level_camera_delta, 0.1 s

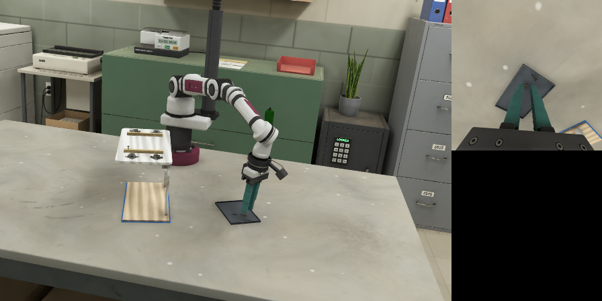R 122 632 1359, -11 99 9, -66 0 -75, 16. Camera 669, 3 32 95, 100 -9 0

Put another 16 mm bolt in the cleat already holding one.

R500500500499500501495
